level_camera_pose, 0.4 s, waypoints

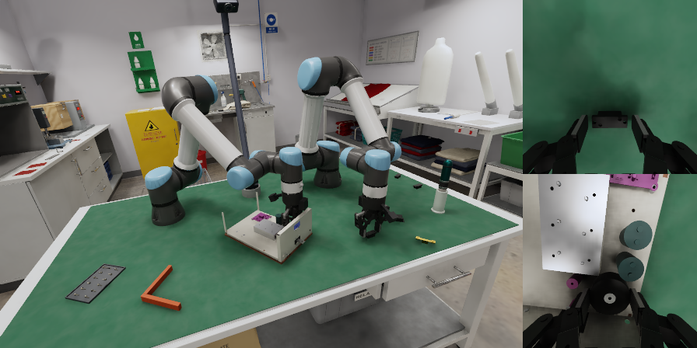R 76 547 800, 0 100 0, 54 0 84, 54. L 355 570 768, 0 100 0, -93 0 -36, 61. Camera 1360, -3 38 92, 100 8 0
R519637450500600500554500584054 L589643442500600500407500464061

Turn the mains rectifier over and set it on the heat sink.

R519637450500600500554500584045
